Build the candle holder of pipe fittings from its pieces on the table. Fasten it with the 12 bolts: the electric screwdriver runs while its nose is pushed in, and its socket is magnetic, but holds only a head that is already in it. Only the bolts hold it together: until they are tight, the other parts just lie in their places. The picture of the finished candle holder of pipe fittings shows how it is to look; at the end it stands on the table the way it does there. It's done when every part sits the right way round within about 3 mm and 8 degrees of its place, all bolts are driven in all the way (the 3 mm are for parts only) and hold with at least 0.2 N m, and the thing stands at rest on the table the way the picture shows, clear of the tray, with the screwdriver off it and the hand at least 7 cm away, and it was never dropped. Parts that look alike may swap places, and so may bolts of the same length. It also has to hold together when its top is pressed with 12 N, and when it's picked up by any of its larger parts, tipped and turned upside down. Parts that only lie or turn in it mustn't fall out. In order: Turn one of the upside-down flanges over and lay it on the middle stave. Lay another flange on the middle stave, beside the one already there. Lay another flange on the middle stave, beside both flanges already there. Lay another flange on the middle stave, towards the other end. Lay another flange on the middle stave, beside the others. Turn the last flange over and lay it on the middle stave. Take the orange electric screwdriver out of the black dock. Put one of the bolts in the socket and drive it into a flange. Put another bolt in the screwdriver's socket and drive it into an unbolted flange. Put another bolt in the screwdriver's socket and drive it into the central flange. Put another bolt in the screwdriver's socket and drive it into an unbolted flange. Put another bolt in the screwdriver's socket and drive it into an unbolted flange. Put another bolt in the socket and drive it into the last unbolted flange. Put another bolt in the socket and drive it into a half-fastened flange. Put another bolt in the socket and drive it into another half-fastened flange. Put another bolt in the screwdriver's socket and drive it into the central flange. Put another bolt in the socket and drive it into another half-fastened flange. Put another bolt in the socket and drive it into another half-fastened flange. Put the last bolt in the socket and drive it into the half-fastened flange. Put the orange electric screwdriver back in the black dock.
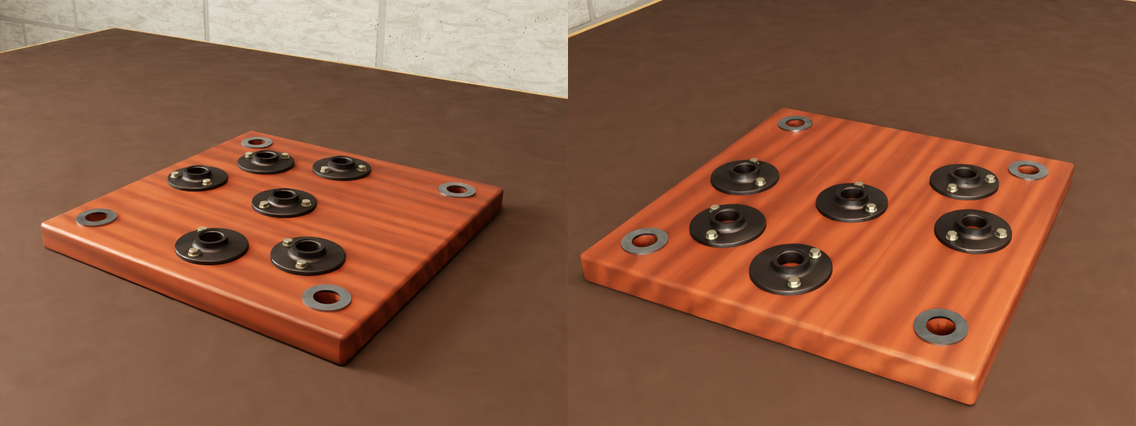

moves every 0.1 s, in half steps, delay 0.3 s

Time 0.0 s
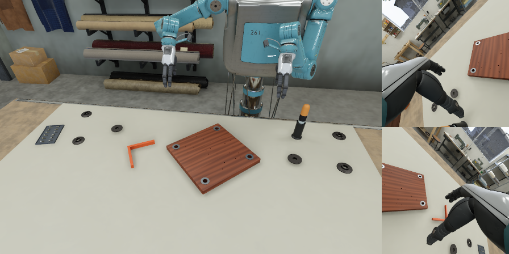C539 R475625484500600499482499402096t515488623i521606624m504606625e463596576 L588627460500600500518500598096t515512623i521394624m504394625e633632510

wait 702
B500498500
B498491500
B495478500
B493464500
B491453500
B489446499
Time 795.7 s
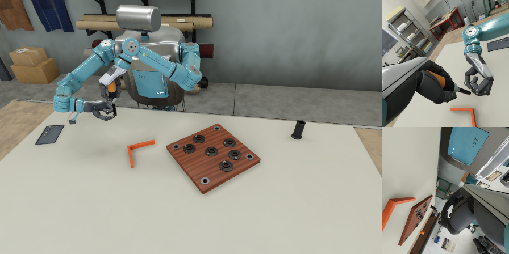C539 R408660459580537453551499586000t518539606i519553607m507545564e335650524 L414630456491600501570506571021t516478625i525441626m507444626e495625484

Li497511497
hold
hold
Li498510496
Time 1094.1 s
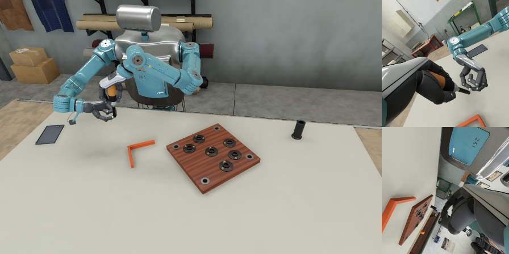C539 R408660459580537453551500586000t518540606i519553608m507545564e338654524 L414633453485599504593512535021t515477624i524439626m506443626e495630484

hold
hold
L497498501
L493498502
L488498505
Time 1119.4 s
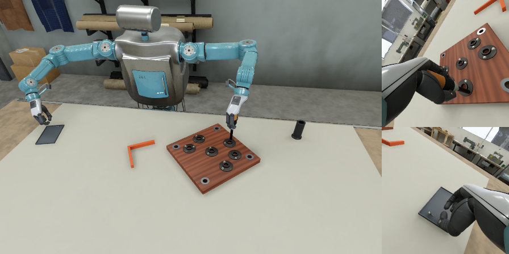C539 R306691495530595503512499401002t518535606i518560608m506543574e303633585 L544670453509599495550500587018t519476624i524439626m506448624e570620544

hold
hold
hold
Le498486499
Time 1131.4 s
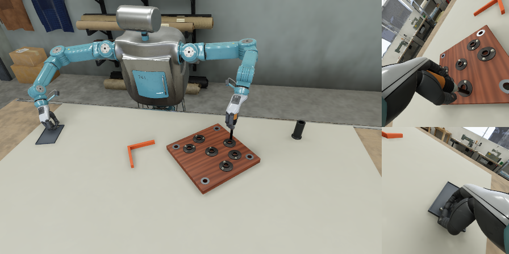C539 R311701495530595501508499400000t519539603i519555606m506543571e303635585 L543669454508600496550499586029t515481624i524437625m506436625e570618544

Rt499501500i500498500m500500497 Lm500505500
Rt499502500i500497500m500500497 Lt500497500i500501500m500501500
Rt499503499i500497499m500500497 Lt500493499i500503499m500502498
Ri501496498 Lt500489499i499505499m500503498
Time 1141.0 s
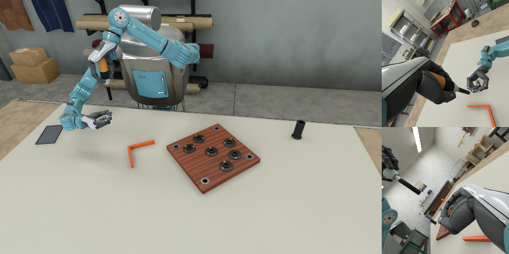C539 R410651455590484540541500409000t519540605i519555608m506544564e344666527 L413605451503600493571502571021t515477624i523439625m506443626e484600490

hold
hold
R500500500
Lt502489498
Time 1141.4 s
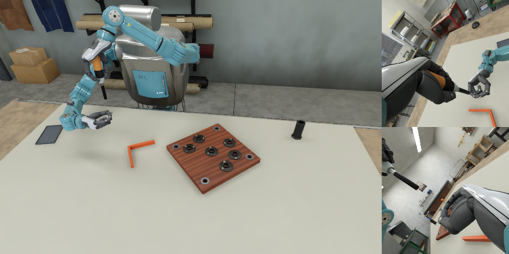C539 R410651454590484540541500409000t519540605i519555608m506544564e344666527 L410604450503600492571503570021t515477624i523439625m506443626e481599492

hold
hold
Lt501489498
hold
hold
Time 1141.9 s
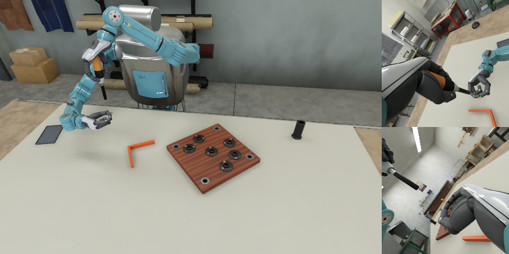C539 R410651454590484540541500409000t519540605i519555608m506544564e344666527 L410604450503600492571504570021t515477624i523439625m506443625e481599491

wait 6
Rt499503499
hold
hold
Rt500503498
hold
hold
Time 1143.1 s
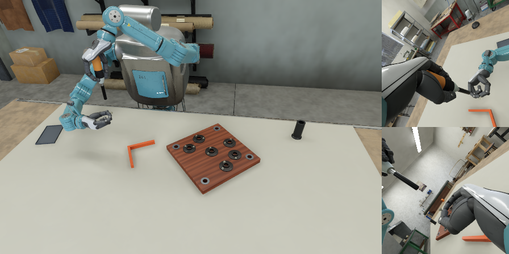C539 R410651454590484540541500409000t518540606i519555608m506544564e344666527 L410604450503600492571504570021t515477624i523439625m506443625e481599491

hold
hold
hold
Lt500489498
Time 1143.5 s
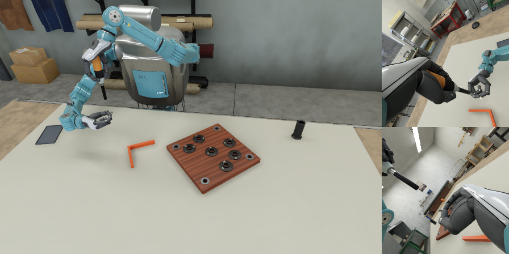C539 R410651454590484540541500409000t518540606i519555608m506544564e344666527 L410604450503600492571504570021t515477624i523439625m506443625e481599491

hold
hold
hold
hold
Lt501489498
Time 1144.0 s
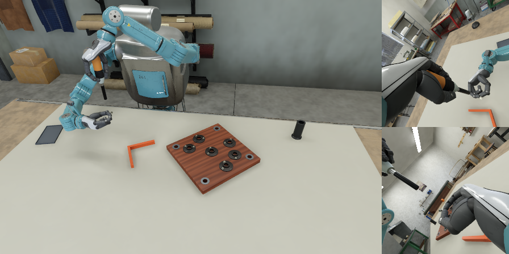C539 R410651454590484540541500409000t518540606i519555608m506544564e344666527 L410604450503600492571504570021t515477624i523439625m506443626e481599491

hold
Rt501503498
hold
hold
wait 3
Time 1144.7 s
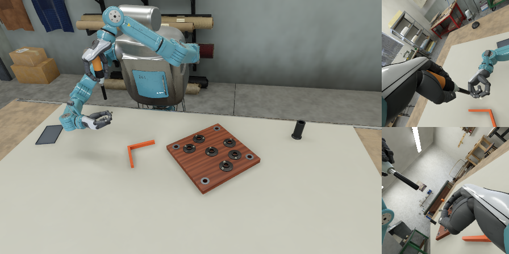C539 R410651454590484540541500409000t518540605i519555608m506544564e344666527 L410604450503600492571504570021t515477624i523439625m506443626e481599491

hold
hold
hold
hold
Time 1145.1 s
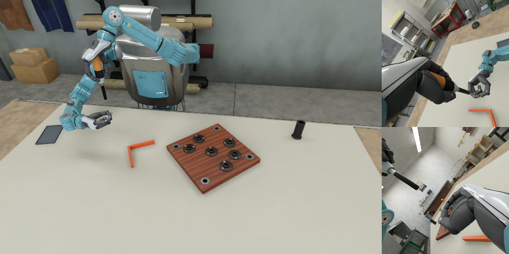C539 R410651454590484540541500409000t519540605i519555608m506544564e344666527 L410604450503600492571504570021t515477624i523439625m506443626e481599491

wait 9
Lt502489498m500503499
hold
hold
Lt501489498
hold
hold
hold
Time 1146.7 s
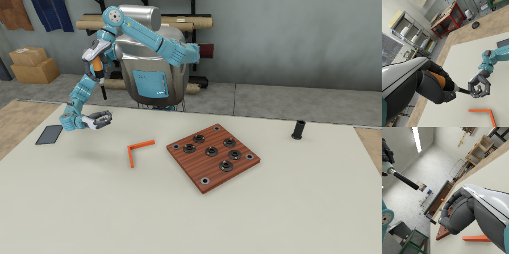C539 R410651454590484540541500409000t519540605i519555608m506544564e344666527 L410604450503600492571504570022t515477624i523439625m506443626e481599491

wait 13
L500500500m500504498
L502506501501496503500
L508516500502486507500
L515532500501474511500
L520546502502466513500
L522552503502464515500e545538483
L518550502502468513500
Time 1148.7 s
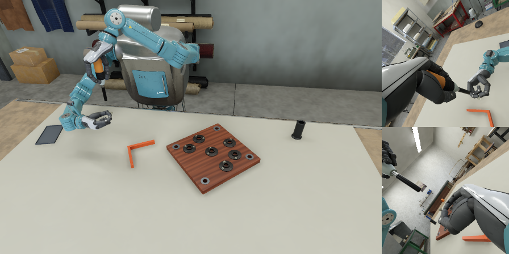C539 R410651454590484540541500409000t519540605i519555608m506544564e344666527 L411607450500600493566505575021t515477624i523439625m506443626e482601490

L511540499503476509500t500489498
L504526499503486505500
L502512501
L500506500
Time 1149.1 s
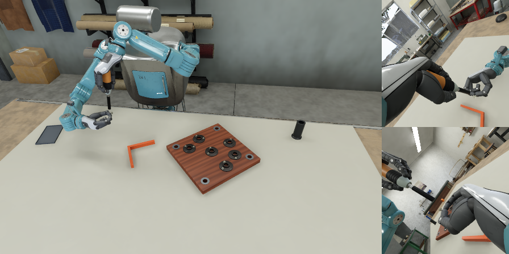C539 R410651454590484540541500409000t519540605i519555608m506544564e343667527 L415618451492599493545510589021t515477624i523439625m506443626e491609487

L500500500500500500500t501489498
hold
hold
L500498500
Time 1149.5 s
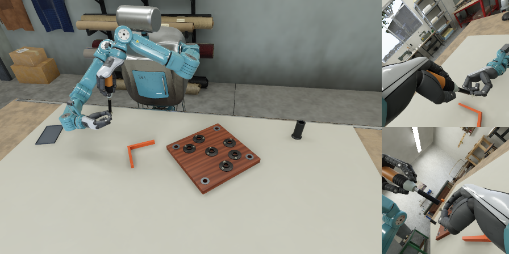C539 R410651454590484540541500409000t519540605i519555608m506544564e343666527 L415621450491599494541510591021t515477624i523439625m506443626e492612486

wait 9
Li500505498
hold
hold
hold
hold
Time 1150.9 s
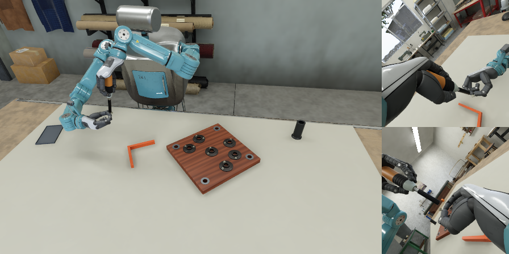C539 R410651454590484540541500409000t519540605i519555608m506544564e343666527 L415621450491599493541510591021t515477624i524439625m506443626e492612486

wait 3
Lt502489497
hold
hold
Lt501490498
hold
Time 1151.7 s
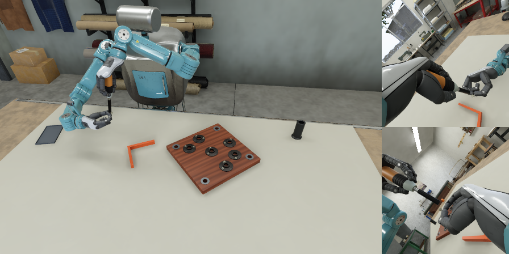C539 R410651454590484540541500409000t519540605i519555608m506544564e343666527 L415621450491599493541510591021t515477624i524439625m506443626e492612486

hold
Lt501489498
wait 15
L501500503
L502502507
L503504511
L502504513
L503504511
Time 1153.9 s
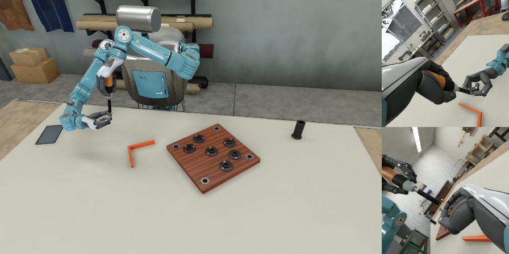C539 R410651454590484540541500409000t519540605i519555608m506544564e343666527 L415621451491599493541510591021t516477624i524439625m506443625e492612486

L500502506
hold
L499500502
hold
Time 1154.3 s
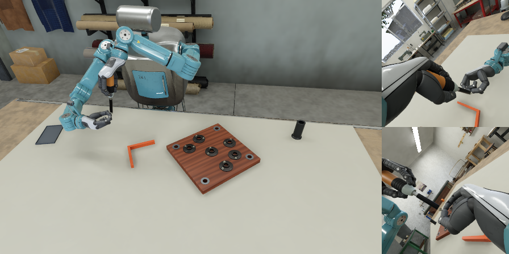C539 R410651454590484540541500409000t519540605i519555608m506544564e343666527 L415623453491599493541510591021t516477624i524439625m506443625e494613486

hold
hold
Li498506498
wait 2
L500498500
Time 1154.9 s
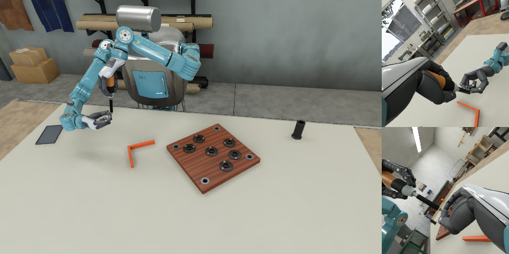C539 R410651454590484540541500409000t519540605i519555608m506544564e343666527 L415623453491599493541510591021t516477624i524439625m506443625e494613486

hold
L500500500
hold
L500502500
L500502500
